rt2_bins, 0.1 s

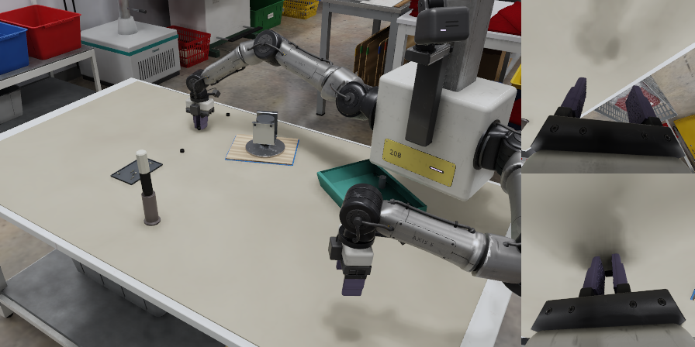R 126 -866 21, 4 1 -100, -36 93 0, 16. L 550 109 166, 3 -4 -100, 71 71 0, 64. Base. Camera 1224 510 899, -61 -59 -53, -69 72 -1

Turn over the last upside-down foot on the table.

0 128 129 126 129 128 128 175 128 128 128 128 128 128 82 128 128 128
